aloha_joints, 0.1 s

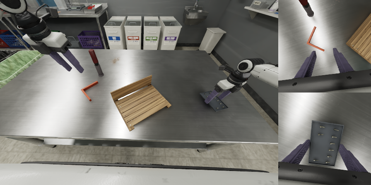R joints 72 60 -81 68 84 -81 -9, 509 -479 33, -1 -1 -100, 29 -96 0, 96. L joints 99 60 -81 96 91 -95 26, 515 329 255, 20 -4 -98, -17 -98 1, 56. Torso joints 331. Base. Head 2 51. Camera 147 1 534, 63 2 -78, 3 -100 0
[1.720, 1.043, -1.413, 1.674, 1.587, -1.659, 0.462, 0.44, 1.257, 1.043, -1.419, 1.190, 1.464, -1.407, -0.153, 0.75, 0.331, 0.000, 0.000, 0.000, 0.029, 0.888]

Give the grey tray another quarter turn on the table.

[1.719, 1.046, -1.413, 1.677, 1.587, -1.658, 0.462, 0.44, 1.245, 1.038, -1.420, 1.186, 1.456, -1.394, -0.203, 0.67, 0.331, 0.000, 0.000, 0.000, 0.028, 0.888]
